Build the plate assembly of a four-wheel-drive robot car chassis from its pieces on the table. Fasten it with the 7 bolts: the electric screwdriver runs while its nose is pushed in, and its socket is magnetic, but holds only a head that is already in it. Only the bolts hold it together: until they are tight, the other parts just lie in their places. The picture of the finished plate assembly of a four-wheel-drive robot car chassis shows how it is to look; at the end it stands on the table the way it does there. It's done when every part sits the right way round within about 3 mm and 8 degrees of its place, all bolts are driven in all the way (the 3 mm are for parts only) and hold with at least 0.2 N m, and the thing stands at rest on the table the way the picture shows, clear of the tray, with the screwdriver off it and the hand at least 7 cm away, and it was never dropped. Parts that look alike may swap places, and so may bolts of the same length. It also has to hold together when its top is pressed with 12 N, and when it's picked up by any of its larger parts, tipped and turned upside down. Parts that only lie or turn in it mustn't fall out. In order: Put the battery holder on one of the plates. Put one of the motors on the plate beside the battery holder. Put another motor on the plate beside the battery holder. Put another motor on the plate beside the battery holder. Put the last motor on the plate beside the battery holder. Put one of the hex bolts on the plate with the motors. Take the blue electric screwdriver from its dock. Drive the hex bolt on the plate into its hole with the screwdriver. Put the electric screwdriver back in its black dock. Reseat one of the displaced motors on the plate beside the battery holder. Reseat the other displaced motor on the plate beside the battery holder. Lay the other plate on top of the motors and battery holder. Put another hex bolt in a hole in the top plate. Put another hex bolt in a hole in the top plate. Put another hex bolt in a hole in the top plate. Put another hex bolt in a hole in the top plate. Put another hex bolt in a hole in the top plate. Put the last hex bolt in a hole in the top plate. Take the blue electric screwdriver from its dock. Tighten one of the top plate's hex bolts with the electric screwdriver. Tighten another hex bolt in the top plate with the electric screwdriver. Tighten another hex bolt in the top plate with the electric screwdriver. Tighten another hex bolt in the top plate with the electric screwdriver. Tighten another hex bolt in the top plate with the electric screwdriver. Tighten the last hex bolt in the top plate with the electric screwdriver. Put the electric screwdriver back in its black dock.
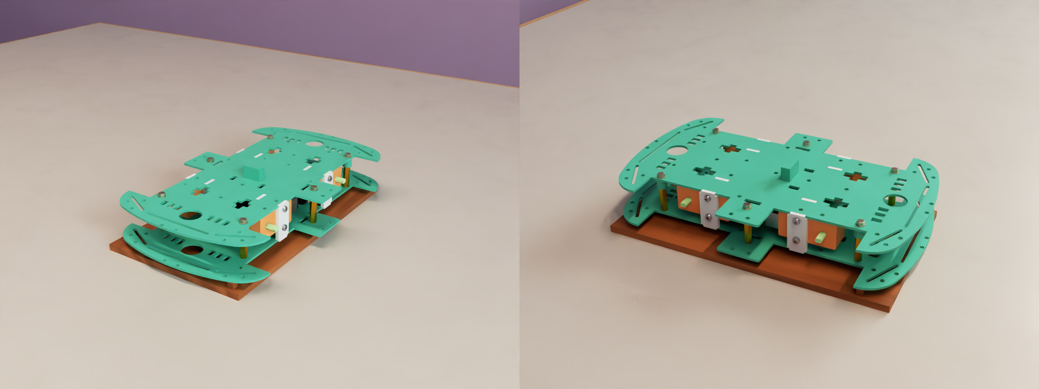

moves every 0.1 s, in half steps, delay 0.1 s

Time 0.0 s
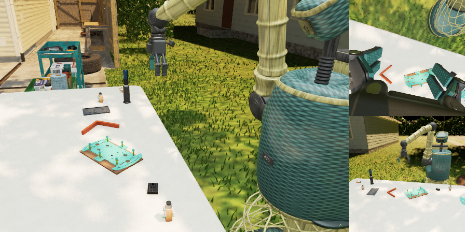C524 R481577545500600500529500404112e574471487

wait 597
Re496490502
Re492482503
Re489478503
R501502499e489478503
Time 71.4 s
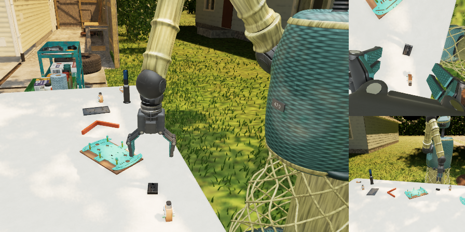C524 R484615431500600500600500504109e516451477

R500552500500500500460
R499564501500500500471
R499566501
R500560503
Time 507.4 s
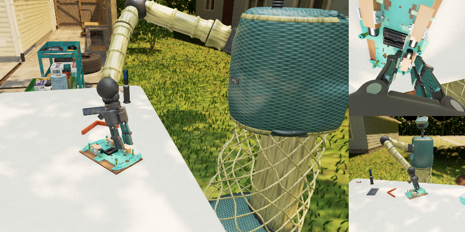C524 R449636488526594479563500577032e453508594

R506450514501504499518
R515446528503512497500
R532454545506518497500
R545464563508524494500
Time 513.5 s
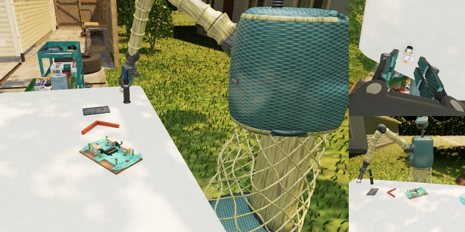C524 R416632684469588535424500435050e474477618

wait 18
R499502499
R497510500
R493522502501500501500
R490532505
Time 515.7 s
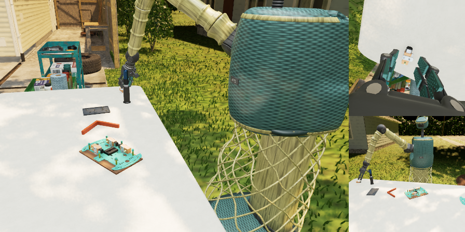C524 R415634685469588536424500435050e472479618

R489538506501498501500
R489536506502498504500
R493528505
R496516502
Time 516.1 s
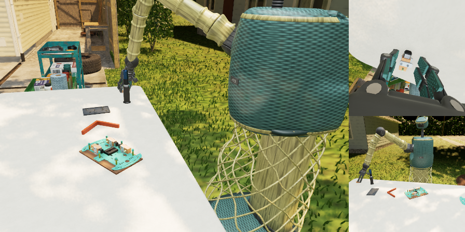C524 R413642686467587536425499434050e468486619

R497506500
hold
hold
hold
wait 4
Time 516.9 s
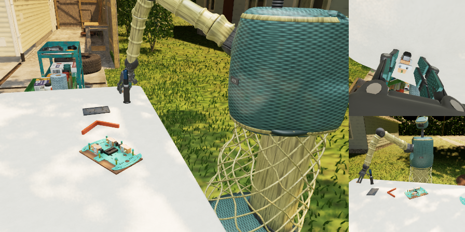C524 R413643686467587536425499434050e468487619

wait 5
R503498500
R504498501500500500464
hold
hold
hold
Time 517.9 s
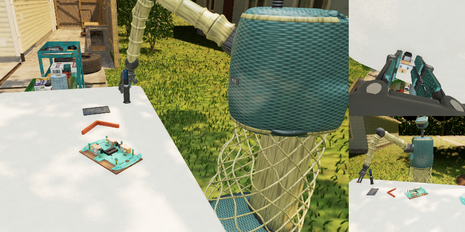C524 R413643686467587536425499434033e468487620

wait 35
R501496499
R501490499
R503480497
R507468493
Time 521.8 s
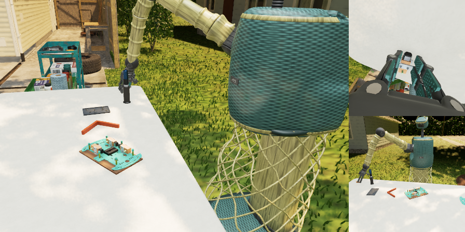C524 R413642686467587536425499434033e469485620

R515458484
R530452467
R543454453500500497500
R558468439e511456440
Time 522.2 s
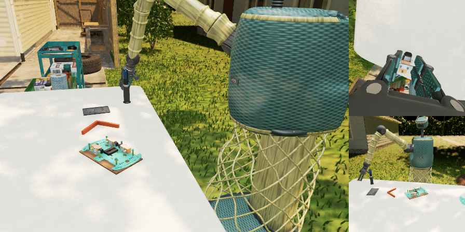C524 R417633682467587536425499434033e473476614

R568478432
R570480429500500497500
R569478425498498496500
R570478420
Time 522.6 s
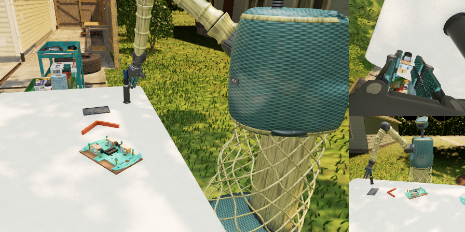C524 R432628667468588536425500434033e475467599

R564478418497500497500
R557482414497500497500e515470430
R551486411497500494500
R550488407497498494500
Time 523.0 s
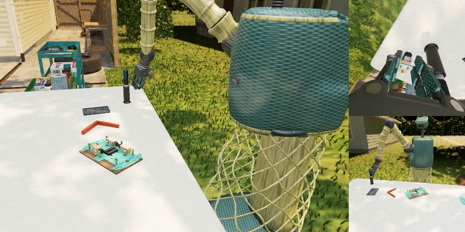C524 R445624649469589534426500433033e478461584

R550488407496498496500
R548484409496500496500
R544484407495500493500
R539486403495498493500
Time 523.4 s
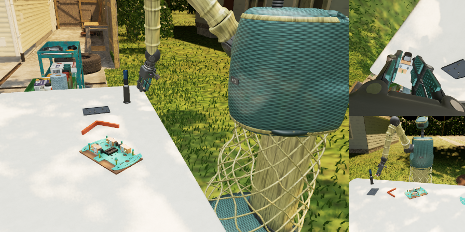C524 R454622632472590532426501433033e482457572

R537490401494498495500
R537490401493498493500
R538492402491500492500
R537492401491500492500
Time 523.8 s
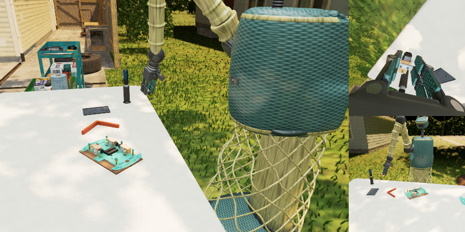C524 R463619609476593528427502432033e492451555

R536496398491498489500
R532496397491498489500
R529498400488500489500
R524498400487498488500
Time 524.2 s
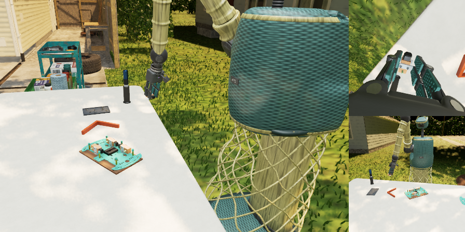C524 R471618587482596523427503431033e500447545

R521500400487498488500
R519502396487498488500
R518502392485500487500
R515502389484500485500
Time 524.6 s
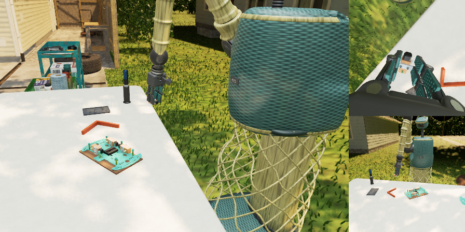C524 R476618566490598515428504431033e505444542

R512502389482498484500e493494534
R509500395481498482500
R508498399481500482500
R508498399481500482500
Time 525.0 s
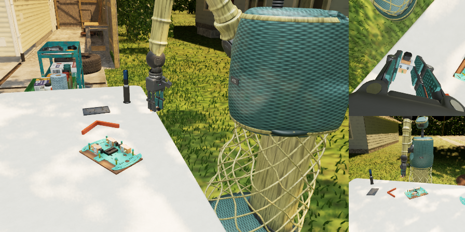C524 R479618543502600504429504430033e503444548

R505498394479500481500
R501504390479500481500
R496506388478500480500
R492506393476500478500
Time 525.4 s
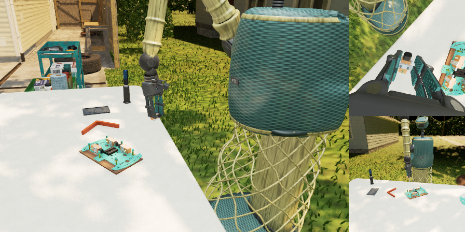C524 R480619521515598491430504429033e494449554

R488504397476500478500
R488504397476500478500e426562549
R490506396476500478500
R487506399476500478500
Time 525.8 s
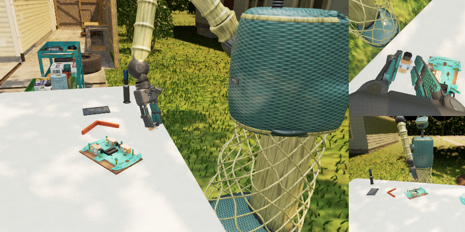C524 R478620499531592476431505428033e480461561

R486506400475500477500
R483506397475500477500
R481506396475502477500
R484508393473502476500e432610522
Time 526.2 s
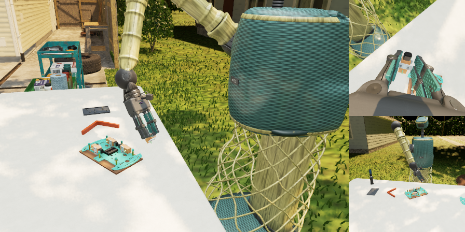C524 R475622477545581463432504427033e466478565

R482512395472502477500
R473512402474502479500
R463512404475502477500
R457512404475502477500
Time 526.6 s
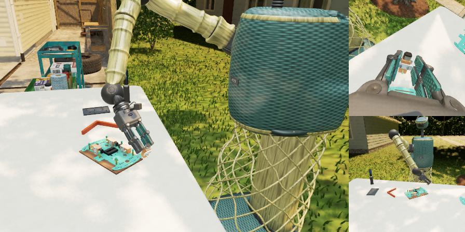C524 R471624456557565450433503426033e455502564

R455514404475502477500
R450516403475504477500
R450520406476504478500
R455524413479502481500
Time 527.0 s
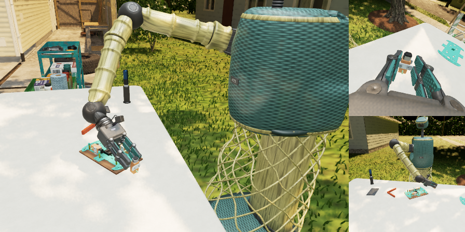C524 R462628435567545441433502426033e450526556

R461530427482502484500
R472538445487504488500
R481540464490504493500
R489534482494502497500
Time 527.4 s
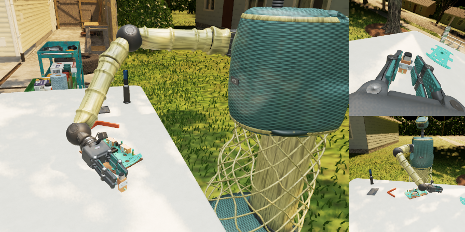C524 R456635421571531437433501426033e450545547

R494526492499502499500
R498514496
R499506499
hold
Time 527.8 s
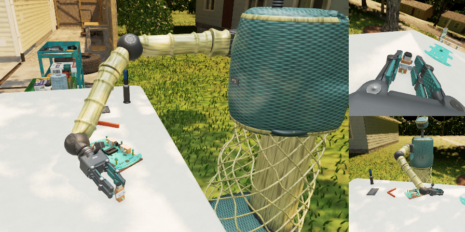C524 R455639419571530436432500426033e450549545

R500500500
hold
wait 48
R500500500500500500504
hold
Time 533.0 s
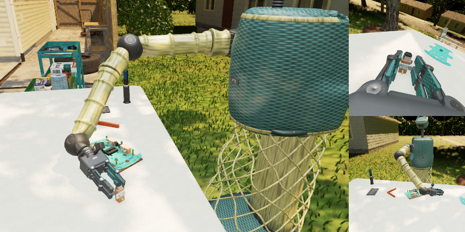C524 R455639419570530435432500426033e450549545

R501502499500500500506
R501502499
R501502499
hold
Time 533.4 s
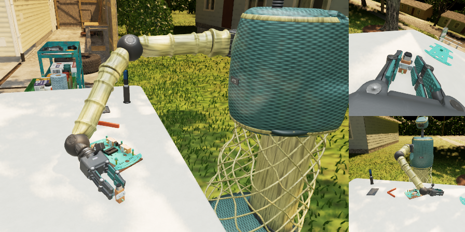C524 R455640419570530436432500426033e451550545

hold
hold
hold
hold
hold
hold
hold
hold
R499500499
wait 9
R500500500
hold
hold
hold
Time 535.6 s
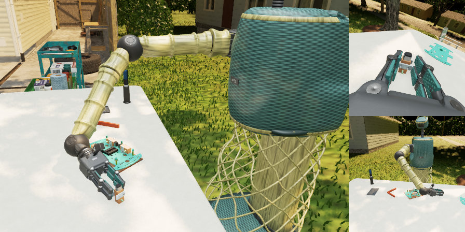C524 R454640419570530435432500426033e451550545

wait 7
R500500500500500500523
hold
hold
hold
hold
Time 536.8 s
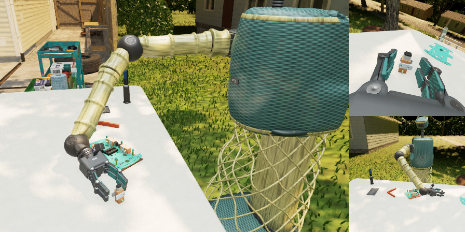C524 R454640419570530435432500426056e451550545

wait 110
R500498503
R496498507
R488494513
R481490518
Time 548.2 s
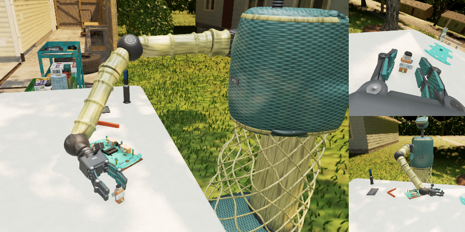C524 R453640421570530435432500426056e450550546

R477478522
R477464522
R480450519e494468527
R486436512500500500490
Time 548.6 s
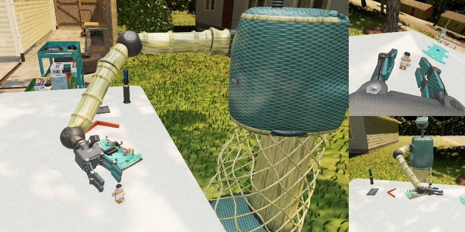C524 R448632425570530435432500426056e449544551

R495434506504504501500
R507440501510508504500
R513458501514514505500
R514480502519520506500
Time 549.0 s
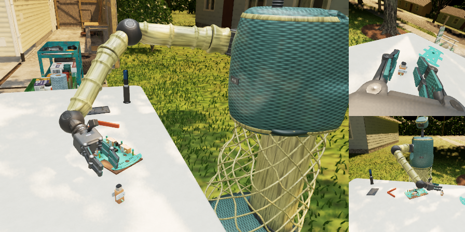C524 R449620426565535433428503431046e449530555

R516496504523524507500
R516498501524526509500
R516500501522528509500
R516498501520528508500
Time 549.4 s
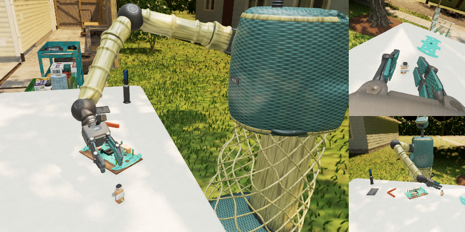C524 R452620426549550429415509447046e452515557

R514500502519530509500
R516498501517532508500
R518498501515534508500
R517498499513534506500
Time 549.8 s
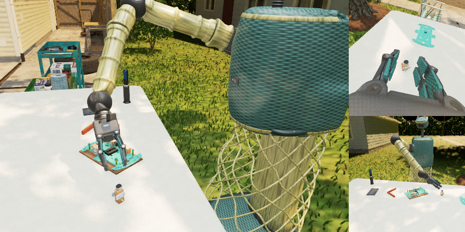C524 R455620426529561426405509470046e455504558

R516498501512534508500
R516500501509534508500
R518500501506536508500
R518502501503536506500
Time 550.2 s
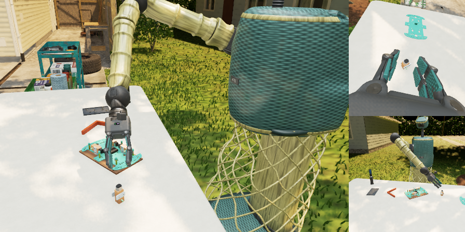C524 R459620427506567426400505496046e455503561

R517502499500536506500
R515504498499536507500e477570531
R515504498498536509500
R517504499495534509500
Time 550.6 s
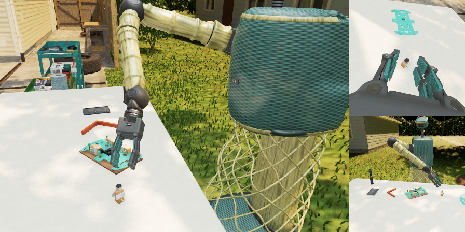C524 R462620426483567428403500523046e450516567

R516506501490534508500
R516510501489536509500
R516514501488534508500
R514516499486532509500
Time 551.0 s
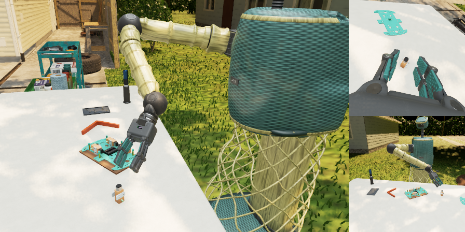C524 R465622427462560430412498547046e447534567

R514524499483532509500
R516530501483530509500
R515536498485524508500
R513538498489516506500
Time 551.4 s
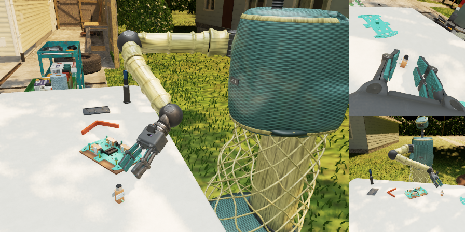C524 R468628427444550434424499564046e447551562

R507534501493510505500
R503526503
R501516501
R501508499
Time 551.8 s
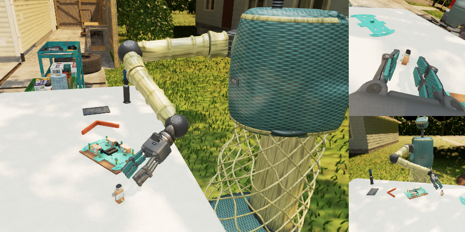C524 R469633427440547435427500568046e448559560

hold
hold
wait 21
R499500499
R496504496
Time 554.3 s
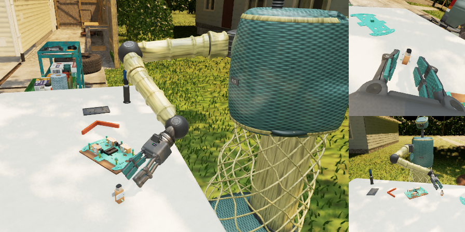C524 R469634427440547435426500568046e448559560

R491510492
R487518485
R481526480500498500500
R476530476
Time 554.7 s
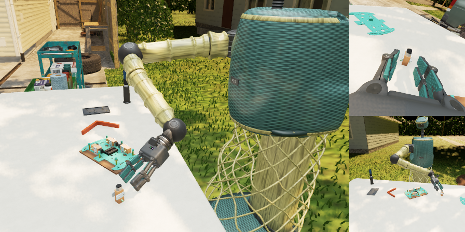C524 R466637424440547435426500567046e448561559

R478528477499498501500
R485520484
R494510492
R497502497
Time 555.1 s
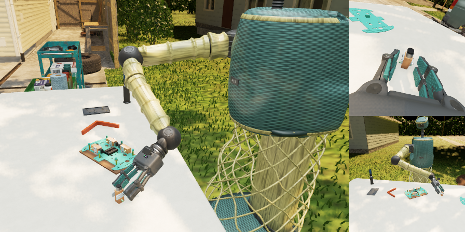C524 R462642421441547434426499567046e449564557

R499500499
R499500499
hold
hold
hold
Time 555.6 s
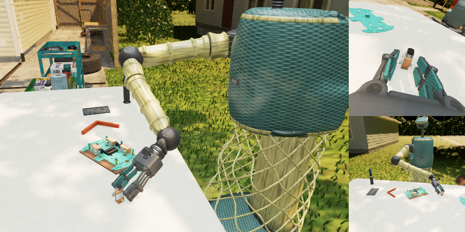C524 R462642420441546434426499567046e449564556

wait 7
R501498499
R501498499500500500468
hold
hold
hold
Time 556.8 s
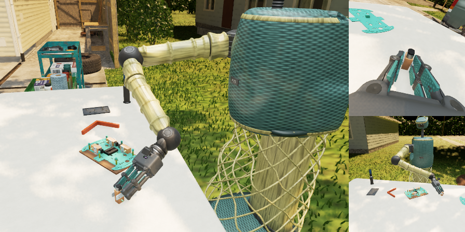C524 R462642420441546434426500567025e449564556

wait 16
R501496499
R501490499
R501478499
R500464497500498500500
R499454499504496501500
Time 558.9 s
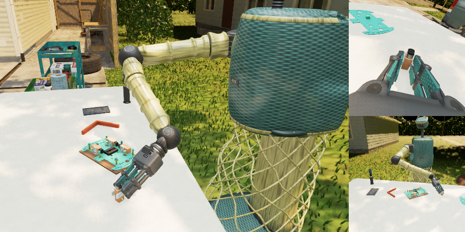C524 R462639420441546434425499567025e449561557

R499452504510492504500
R498458509516486504500
R495472512520480505500
R494482513523478507500
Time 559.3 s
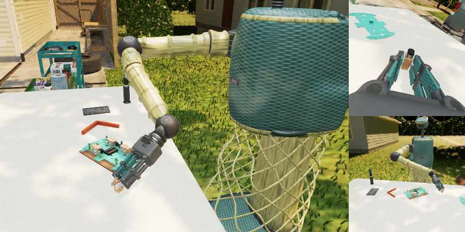C524 R462629421445551434421492560025e448547558

R492486515526476510500e504408496
R494486513527476509500
R494486513529476507500
R495490514527476509500
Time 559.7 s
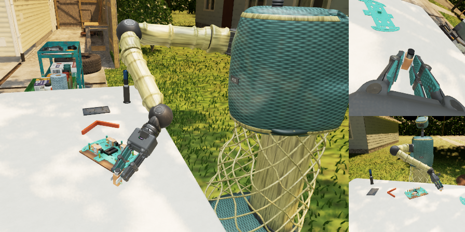C524 R460627424453560435412477542025e449528557

R492488515524474509500
R491490516524472509500
R492492517523472507500
R495492514522470506500
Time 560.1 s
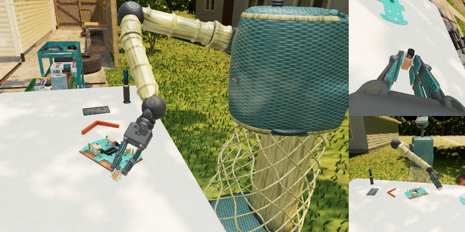C524 R459625427461568438408465519025e453510554

R494492513520470508500
R492490512520470508500
R494492513520468508500
R494492513520468508500
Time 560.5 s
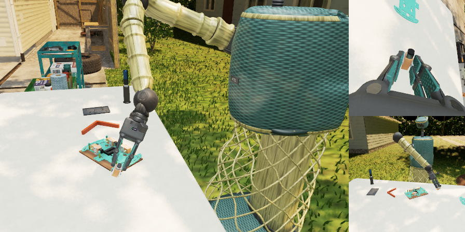C524 R457623430470574440409459496025e458498550

R495494512517470508500
R495494512517470508500
R494494516515468508500
R494494516515466508500
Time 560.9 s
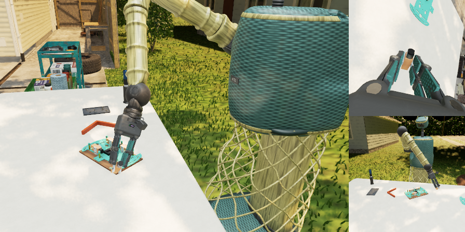C524 R456622433480581445417456466025e471480539

R494496516513466506500
R494498513510466507500
R495498514510464507500
R494498516510464507500
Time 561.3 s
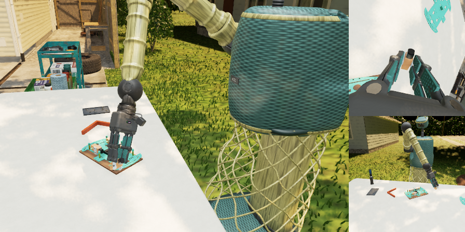C524 R455621436489585448431456443025e478473533

R494496516510466507500
R495498514509466508500
R492498515507466507500
R492498515506464508500
